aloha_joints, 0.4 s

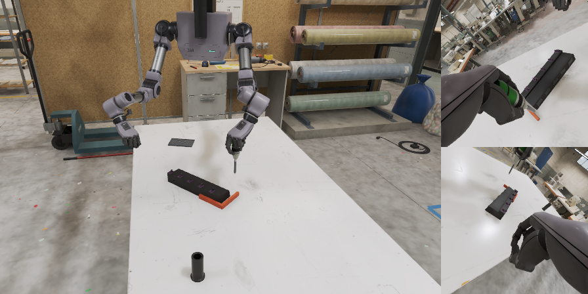R joints 28 7 73 39 -83 -60, 581 -230 143, 0 1 -100, 50 86 0, 0, tips 15 42 108, 21 49 109, 5 44 70, -11 41 62, -27 38 56. L joints 42 9 63 34 -84 -48, 654 279 227, -3 2 -100, -69 73 4, 29, tips 15 -24 124, 22 -68 125, 5 -68 125, -12 -43 56, -28 -40 51. Torso joints 563. Base. Camera 1824 408 831, -88 -15 -45, -17 98 2
[0.742, 0.165, 1.105, 0.599, -1.458, -0.843, 0.30, 0.015, -0.024, 0.124, 0.022, -0.068, 0.125, 0.005, -0.068, 0.125, -0.012, -0.043, 0.056, -0.028, -0.040, 0.051, 0.490, 0.115, 1.279, 0.673, -1.450, -1.052, 0.00, 0.015, 0.042, 0.108, 0.021, 0.049, 0.109, 0.005, 0.044, 0.070, -0.011, 0.041, 0.062, -0.027, 0.038, 0.056, 0.563, 0.000, 0.000, 0.000]

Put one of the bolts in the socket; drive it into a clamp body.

[0.739, 0.169, 1.112, 0.600, -1.461, -0.842, 0.14, 0.019, -0.058, 0.112, 0.022, -0.051, 0.120, 0.004, -0.051, 0.118, -0.012, -0.043, 0.056, -0.028, -0.040, 0.051, 0.488, 0.111, 1.279, 0.670, -1.450, -1.051, 0.00, 0.016, 0.043, 0.108, 0.021, 0.048, 0.108, 0.005, 0.044, 0.069, -0.012, 0.041, 0.062, -0.027, 0.038, 0.056, 0.563, 0.011, -0.032, -0.170]
